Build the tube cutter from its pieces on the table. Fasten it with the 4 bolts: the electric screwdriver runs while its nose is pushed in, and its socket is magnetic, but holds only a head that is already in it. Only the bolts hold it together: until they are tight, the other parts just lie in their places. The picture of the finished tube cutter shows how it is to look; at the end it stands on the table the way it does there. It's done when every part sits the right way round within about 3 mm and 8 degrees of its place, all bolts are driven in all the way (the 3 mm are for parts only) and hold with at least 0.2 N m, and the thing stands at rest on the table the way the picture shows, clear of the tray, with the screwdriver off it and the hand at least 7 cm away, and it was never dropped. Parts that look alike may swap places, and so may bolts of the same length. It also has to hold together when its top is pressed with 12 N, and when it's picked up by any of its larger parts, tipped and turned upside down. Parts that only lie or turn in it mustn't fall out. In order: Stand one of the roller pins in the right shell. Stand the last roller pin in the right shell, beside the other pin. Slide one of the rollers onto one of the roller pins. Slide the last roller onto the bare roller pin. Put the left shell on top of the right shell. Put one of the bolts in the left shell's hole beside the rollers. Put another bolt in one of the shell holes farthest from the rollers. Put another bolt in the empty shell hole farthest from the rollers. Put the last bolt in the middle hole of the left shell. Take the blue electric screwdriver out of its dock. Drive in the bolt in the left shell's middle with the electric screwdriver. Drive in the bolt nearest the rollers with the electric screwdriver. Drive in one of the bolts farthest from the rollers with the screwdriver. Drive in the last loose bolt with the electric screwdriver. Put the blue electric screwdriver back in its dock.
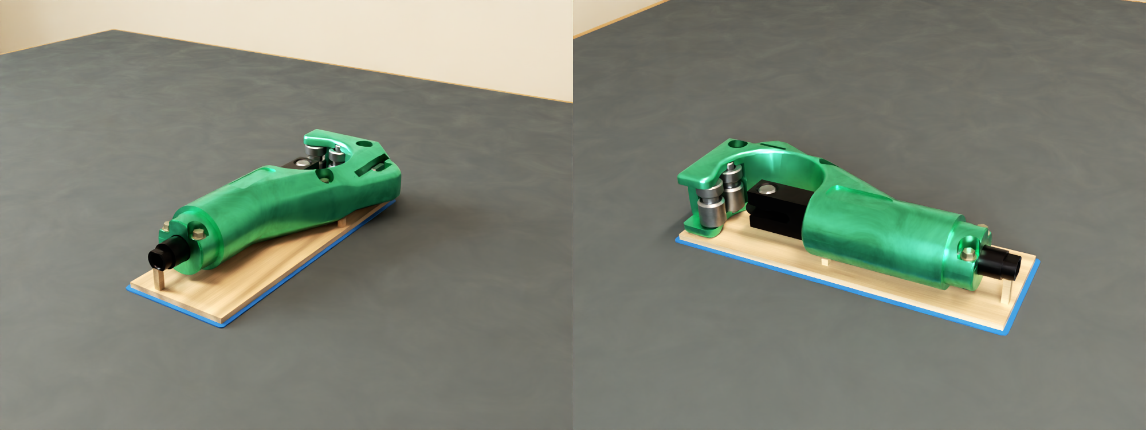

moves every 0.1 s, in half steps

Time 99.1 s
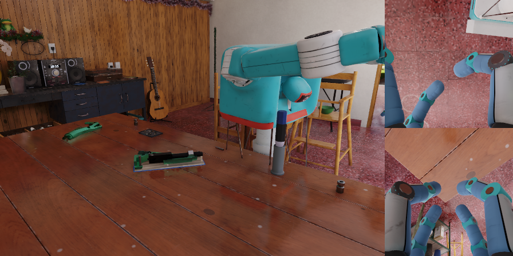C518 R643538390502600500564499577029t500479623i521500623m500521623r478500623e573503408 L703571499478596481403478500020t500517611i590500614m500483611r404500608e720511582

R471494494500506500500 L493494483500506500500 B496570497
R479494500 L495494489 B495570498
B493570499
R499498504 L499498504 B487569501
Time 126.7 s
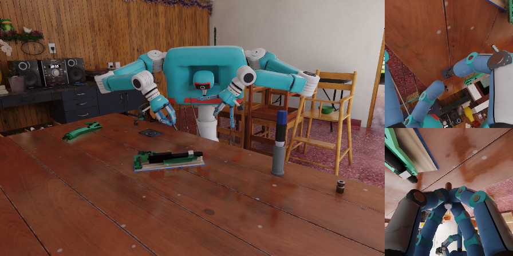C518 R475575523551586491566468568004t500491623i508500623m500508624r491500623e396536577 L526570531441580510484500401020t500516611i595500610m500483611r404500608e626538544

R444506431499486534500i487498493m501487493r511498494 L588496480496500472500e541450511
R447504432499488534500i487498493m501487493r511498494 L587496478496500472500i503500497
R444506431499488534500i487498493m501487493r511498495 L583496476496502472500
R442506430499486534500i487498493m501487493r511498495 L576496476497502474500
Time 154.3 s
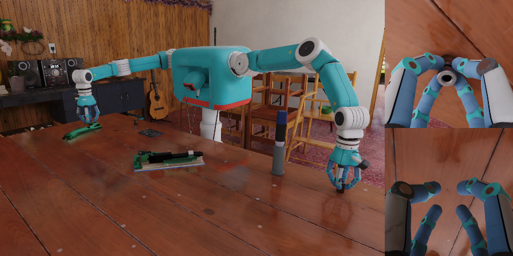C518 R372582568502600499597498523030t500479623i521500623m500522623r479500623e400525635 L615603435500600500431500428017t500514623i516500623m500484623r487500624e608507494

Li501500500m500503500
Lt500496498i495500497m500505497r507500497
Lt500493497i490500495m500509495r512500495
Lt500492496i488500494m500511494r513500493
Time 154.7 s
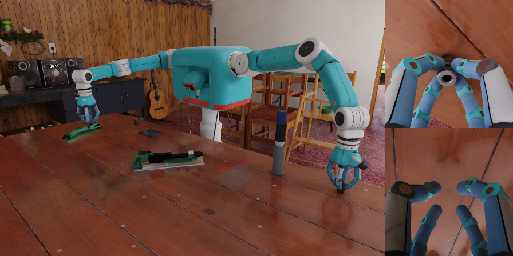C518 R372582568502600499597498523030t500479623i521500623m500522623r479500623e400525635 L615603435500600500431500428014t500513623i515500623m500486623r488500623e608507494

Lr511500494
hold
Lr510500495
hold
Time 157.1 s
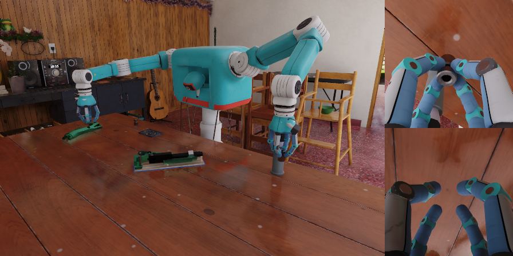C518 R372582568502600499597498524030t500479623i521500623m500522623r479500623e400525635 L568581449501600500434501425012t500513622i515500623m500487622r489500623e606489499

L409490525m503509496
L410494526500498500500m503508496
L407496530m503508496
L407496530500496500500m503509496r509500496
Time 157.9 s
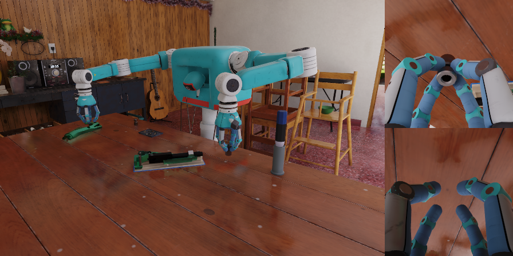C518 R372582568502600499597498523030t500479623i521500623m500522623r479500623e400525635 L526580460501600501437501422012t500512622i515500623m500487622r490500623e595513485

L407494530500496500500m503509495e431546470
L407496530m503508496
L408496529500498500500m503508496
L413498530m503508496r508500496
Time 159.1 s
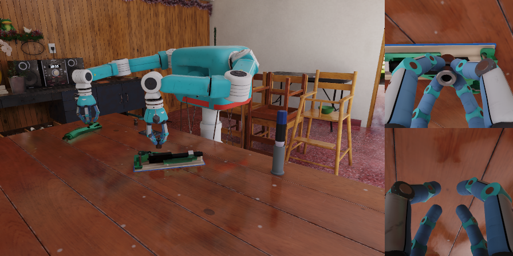C518 R372582568502600499597498523030t500479623i521500623m500522623r479500623e400524635 L465579479502600501442502419012t500512622i515500623m500487622r490500623e539531481

L408494529500496500500t501493496m504508496
L422496525t501493496m504508496
L441502517t501493497m504508496
L464512511t501493497m504508496
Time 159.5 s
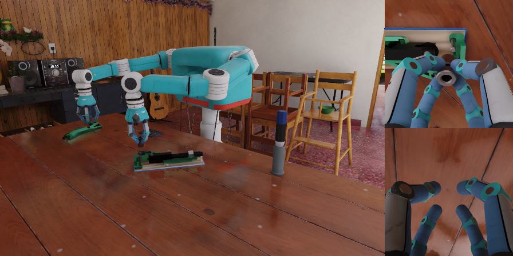C518 R372582568502600499597498523030t500479623i521500623m500522623r479500623e400524635 L449580484502600502443502418012t500512622i515500623m500487622r490500623e521530489

L485520506t501493497m504508496
L497516503t501493496m504508496r507500496
Lt501493496m504508496
Lt501493496m504508496
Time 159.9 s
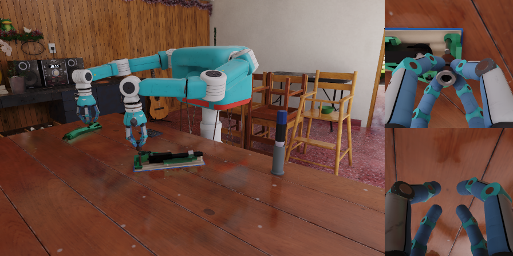C518 R372582568502600499597498524030t500479623i521500623m500522623r479500623e400524635 L448583484502600501443502418012t500512622i515500623m500487622r490500622e519531491

Lm504508496
Lt501494497m504508496
Lt501494497m504508496
Lt501494497m504508496
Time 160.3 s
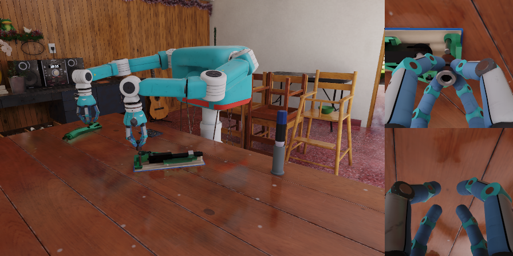C518 R372582568502600499597498524030t500479623i521500623m500522623r479500623e400524635 L448583484502600501443502418012t500512622i515500623m500487622r489500622e519531490

Lt501493497m504508496
Lm504508496r507500497
Lt501493496m504508496
Lt501493496m504508496
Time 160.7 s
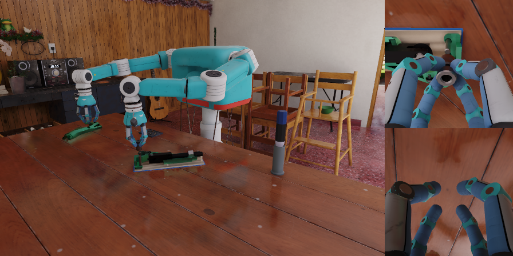C518 R372582568502600499597498524030t500479623i521500623m500522623r479500623e400524635 L448583484502600501443502418012t500512622i515500623m500487622r489500623e519531490

Lt501493496m504508496
Lt501494497m504508496
Lt501494497m504508496
Lt501494497m504508496
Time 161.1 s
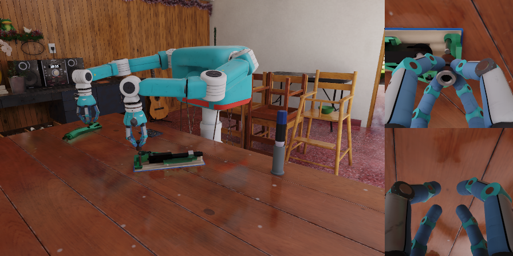C518 R372582568502600499597498524030t500479623i521500623m500522623r479500623e400524635 L448583484502600501443502418012t500512622i515500623m500487622r489500623e519531490

Lm504508496
Lm504508496
Lm504508496
Lm504508496
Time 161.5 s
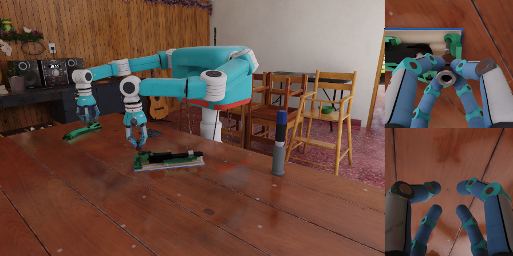C518 R372582568502600499597498524030t500479623i521500623m500522623r479500623e400524635 L448583484502600501443502418012t500512622i515500623m500487622r489500623e519531490

L502500499m504508496
L502504499m504508496
L504508499m504508496
L502508499m504508496
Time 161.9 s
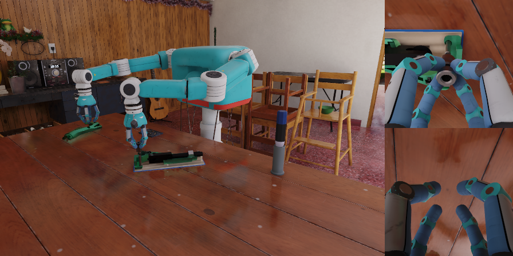C518 R372582568502600499597498524030t500479623i521500623m500522623r479500623e400524635 L448585483502600501443502418012t500512622i515500623m500487622r489500623e519532490

L502506499m504508496
L501506502m504508496
L501506502m504508496
L502506501m504508496
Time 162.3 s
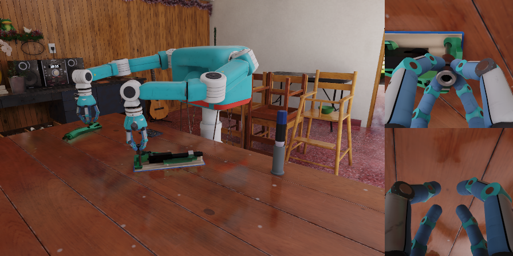C518 R372582568502600499597498524030t500479623i521500623m500522623r479500623e400524635 L448587483502600501443502418012t500512622i515500623m500487622r489500623e519533491

L502506501m504508496
L501506502m504508496
L501506502m504508496
L502506501m504508496
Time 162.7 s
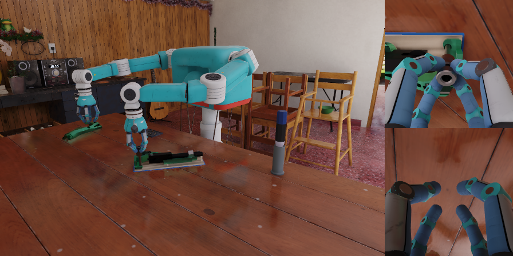C518 R372582568502600499597498524030t500479623i521500623m500522623r479500623e400524635 L448589484502600501443502418012t500512622i515500623m500487622r489500623e519534491

L502506501m504508496
L501506502m504508496
L501506502m504508496
L502506499m504508496
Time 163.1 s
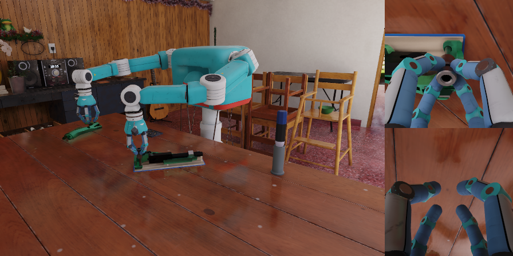C518 R372582568502600499597498524030t500479623i521500623m500522623r479500623e400524635 L448592484502600501443502418012t500512622i515500623m500487622r489500623e519535491

L502504499m504508496
L501504502m504508496
L501504502m504508496
L501504502m504508496
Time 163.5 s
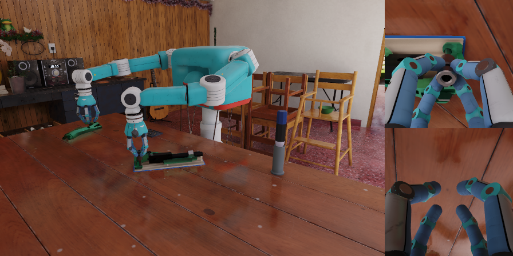C518 R372582568502600499597498524030t500479623i521500623m500522623r479500623e400524635 L448593483502600501443502418012t500512622i515500623m500487622r489500623e519536492

L502504499m504508496
L502506499m504508496
L502506501m504508496
L501506502m504508496
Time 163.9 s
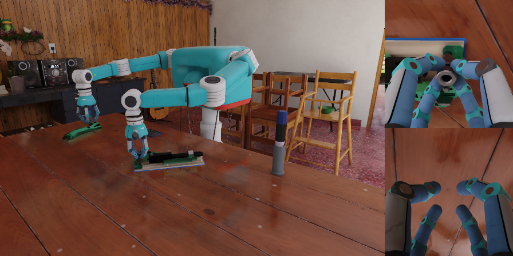C518 R372582568502600499597498524030t500479623i521500623m500522623r479500623e400524635 L448595483502600501443502418012t500512622i515500623m500487622r489500623e519537492

L501506502m504508496
L502506501m504508496
L502504499m504508496
L502504499m504508496
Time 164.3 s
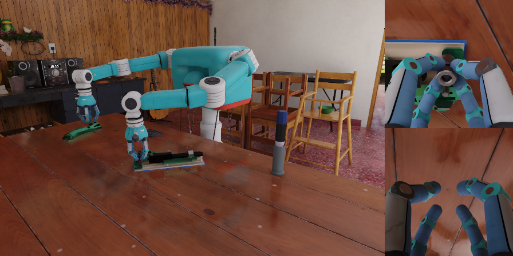C518 R372582568502600499597498524030t500479623i521500623m500522623r479500623e400524635 L448597483502600501443502418012t500512622i515500623m500487622r489500623e518538492

L501506502m504508496
L501508502m504508496
L501506502m504508496
L502502501m504508496
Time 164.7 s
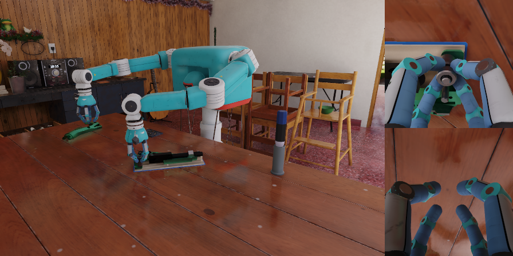C518 R372582568502600499597498524030t500479623i521500623m500522623r479500623e400524635 L448599483502600501443502418012t500512622i515500623m500487622r490500622e518539493

Lm504508496
Lt501494497m504508496r507499497
Lt501494497m504508496r507499497
Lt501494497m504508496r507499497
Lt501494497m504508496r507499497
Lt501494497m504508496
Lt501494496m504508495r507499496
Lt501494496m504508495r507499496
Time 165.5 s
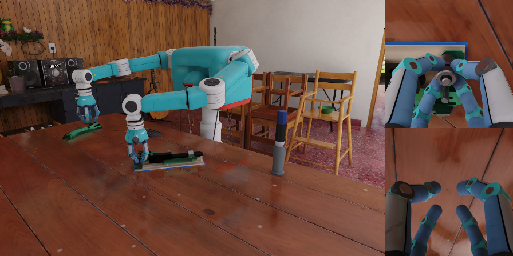C518 R372582568502600499597498524030t500479623i521500623m500522623r479500623e400524635 L448599483502600501443502418012t500512622i515500623m500487622r490500622e518539493

Lt501496498i492500497m503506498r504500498
L500496500t500499500i498500499m501501500r501500500
L501494502t500501500i501500500m500499500r499500500
L501494502t500502500i502500500m500498500r497500500
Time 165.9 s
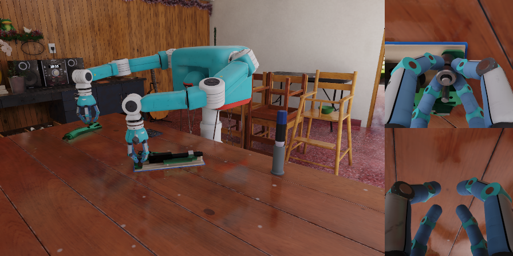C518 R372582568502600499597498524030t500479623i521500623m500522623r479500623e400524635 L448599484502600501443502418015t500514622i517500623m500486623r489500623e518539493

L501494502t500503500i503500500m500496500r496500500
Lt500505500i505500500m500494500r492500500
Lt500510500i511500499m500490500r485500500
Li510500499r485500500
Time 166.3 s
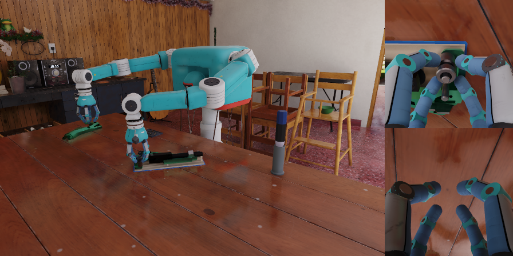C518 R372582568502600499597498524030t500479623i521500623m500522623r479500623e400524635 L448599484502600501443502418030t500521623i524500623m500478623r479500622e518539493

Li505500500r492500500
Lt500503501i500500501r498500501
hold
hold
hold
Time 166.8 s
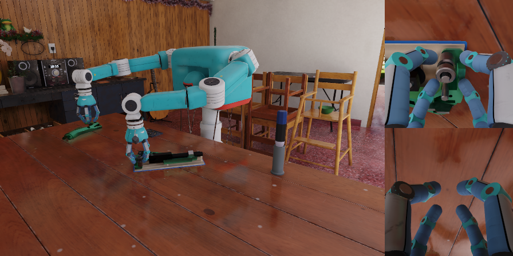C518 R372582568502600499597498524030t500479623i521500623m500522623r479500623e400524635 L448599484501600501443502418038t500526623i526500623m500474623r474500623e518538493

hold
Lr501500500
hold
hold
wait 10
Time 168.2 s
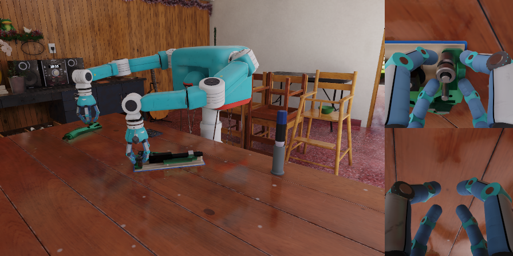C518 R372582568502600499597498524030t500479623i521500623m500522623r479500623e400524635 L448599484501600501443502418038t500526623i526500623m500474623r474500623e518538493

hold
hold
hold
hold
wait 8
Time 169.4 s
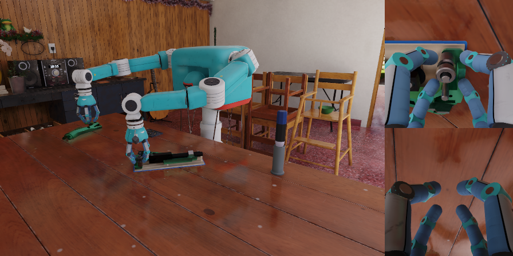C518 R372582568502600499597498524030t500479623i521500623m500522623r479500623e400524635 L448599484501600501443502418038t500526623i526500623m500474623r474500623e518538493

hold
hold
hold
hold
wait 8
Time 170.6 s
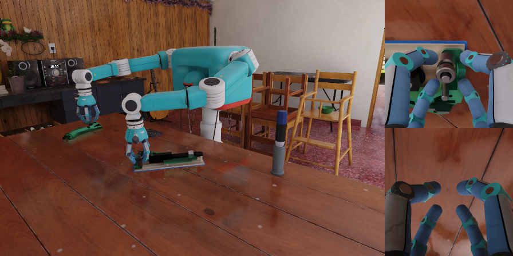C518 R372582568502600499597498524030t500479623i521500623m500522623r479500623e400524635 L448599484501600501443502418038t500526623i526500623m500474623r474500623e518538493

R507496508t500499500i501500500m500501500r499500500 L502490499
R514496521 L502474501
R525496543t500498500i502500500m500502500r498500500 L502452506
R539494563500498500500 L508438512502498501500
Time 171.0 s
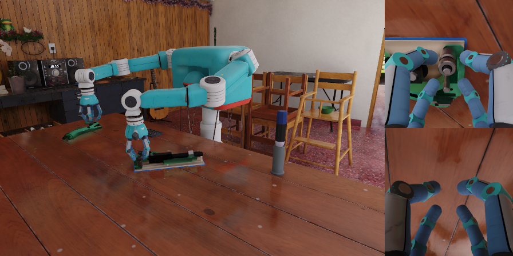C518 R374582573502600499597499524032t500477623i522500623m500523623r478500623e398525642 L448594484502600501443502418038t500526623i526500623m500474623r475500623e519536492

R550494577t500497500i503500500m500503500r497500500 L524436524505500503500t500501500i501500500m500499501r499500500
R553496582t500498500 L544446537509500508500
R555498580500498500500t500497500i503500500m500503500r497500500 L560458549512500511500t500501500i502500500m500498500r498500500
R558498577 L566462556514500511500r498500500
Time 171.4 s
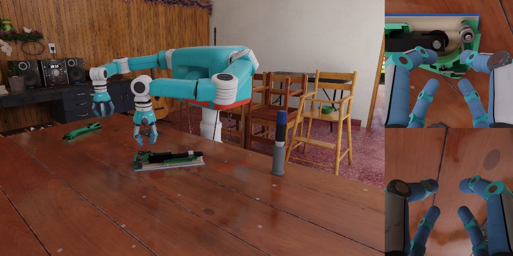C518 R385582590501600498597499525037t500474623i525500623m500525623r475500623e394524662 L456582491496600507443503418040t500527624i527500623m500473623r474500623e530534485

R559498579t500497500i503500500m500503500r497500500 L567462559514500511500t500502500i502500500m500498500r498500500
R557496581500498500500 L565464558514500511500
R557496581t500497500i503500500m500503500r497500500 L563464557514500511500i502500500m500498500r498500500e567510487
R558498583502498499500 L562466555514500511500
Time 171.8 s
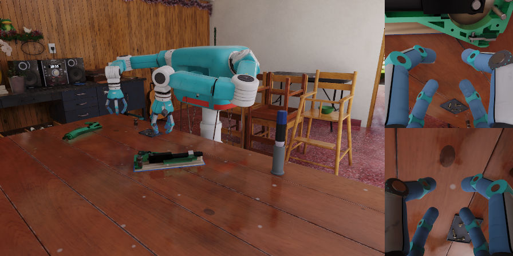C518 R398582608500600498597500526044t500471623i528500623m500528623r472500623e396521681 L470575504487598516443506418044t500529624i529500623m500471623r472500623e546535481

R558498583502498499500t500497500i503500500m500503500r497500500 L553472545511500509500
R559496581r497500500 L536478531508500506500
R553504574500498500500t500498500i503500500m500503500r497500500 L520486517505500503500
R543518562
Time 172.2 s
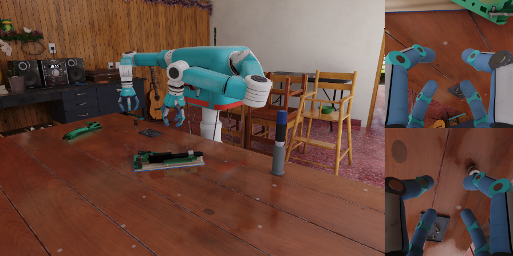C518 R410582625500600499596501527049t500468623i531500623m500531623r469500623e401516697 L478570512482596522443508419045t500529624i530500623m500470623r471500623e555535479

R532532547 L502496501502500499500
R519544530
R508544514
R504538505
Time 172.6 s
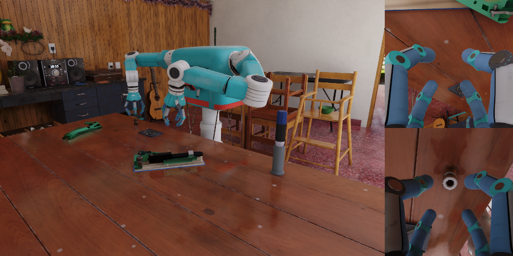C518 R415592633500600499596500527051t500468623i532500624m500533623r468500623e404519702 L479570512483596523443509419045t500529624i530500623m500470623r471500623e555535479

R501524502
hold
R502498501
hold
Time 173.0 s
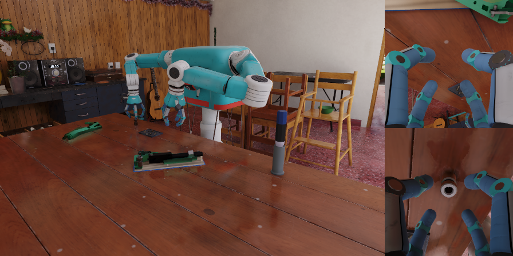C518 R415595633500600499596500527051t500468623i532500624m500533623r468500623e404521702 L479570512483596523443509419045t500529624i530500623m500470623r471500623e555535479

hold
hold
hold
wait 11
R500498500
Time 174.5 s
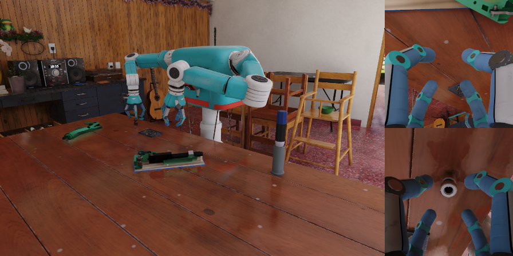C518 R415595633500600499596500527051t500468623i532500624m500533623r468500623e404521702 L479570512483596523443509419045t500529624i530500623m500470623r471500623e555535479

R498512501502498499500
R497526503
R497530505
R499528504e499510496
